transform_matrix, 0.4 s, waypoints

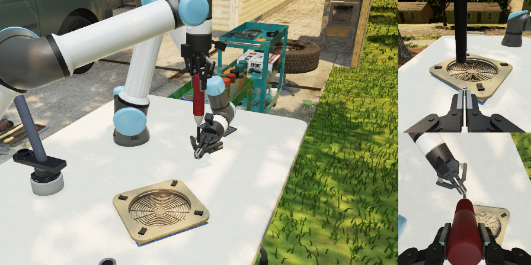R 434 247 354, 0 1 -100, 85 -53 0, 35. L 431 265 95, 0 -99 -17, -100 0 0, 2. Camera 871 -792 732, -35 83 -44, 92 39 1
right matrix: 0.530 0.848 0.004 0.434 0.848 -0.530 0.005 0.247 0.006 0.000 -1.000 0.354; gripper: 0.035
left matrix: 0.002 -1.000 0.002 0.431 -0.172 -0.003 -0.985 0.265 0.985 0.002 -0.172 0.095; gripper: 0.002

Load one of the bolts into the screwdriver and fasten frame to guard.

right matrix: 0.650 0.760 0.004 0.434 0.760 -0.650 0.005 0.245 0.006 0.000 -1.000 0.353; gripper: 0.026
left gripper: 0.000
